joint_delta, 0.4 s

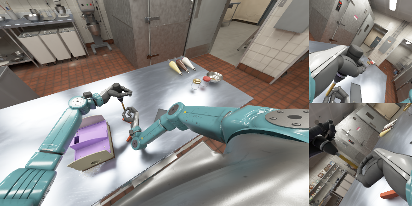R joints 53 8 -117 63 -40 -94 -132, 544 -78 158, 87 46 17, 47 -88 2, 0, tips 19 40 106, 19 53 107, 7 45 64. L joints 52 3 -45 59 107 -49 4, 512 -132 305, -49 -84 -22, -86 51 -5, 0, tips 15 -44 122, 21 -48 125, 5 -40 122. Torso joints 379. Base. Head -31 49. Camera 112 -40 673, 56 -34 -75, -52 -86 0

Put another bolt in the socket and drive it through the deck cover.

R500500500500500500500501t500503499i501498499m500500500 L499505498510497502506500t512470483i496534476m500507495 B500500500 E501500
